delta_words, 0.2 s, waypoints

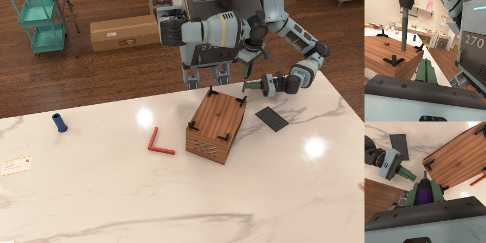R 273 754 917, 1 100 0, -70 1 -72, 29. L 303 884 974, -100 7 6, 6 0 100, 3. Base. Camera 1082, -1 76 65, 100 1 0

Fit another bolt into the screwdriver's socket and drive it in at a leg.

R right 10 up 10 away 20 tipleft 1 close 29 L down 1 near 1 tipaway 0 open 3 B499500500
